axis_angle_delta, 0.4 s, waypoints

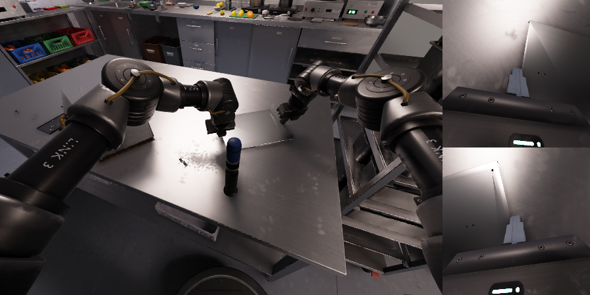R 771 -299 776, 33 8 -94, 23 -97 0, 0. L 695 7 776, 50 6 -86, 21 -98 6, 0. Base. Camera 129 -1 1279, 68 0 -73, -1 -100 0

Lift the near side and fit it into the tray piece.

right position: -0.1 0.5 0.0; rotation: 0.88 0.27 0.39 0.3
left position: 0.1 -0.5 0.0; rotation: -0.70 0.10 -0.71 0.2
base: 0.0 0.0 0.0
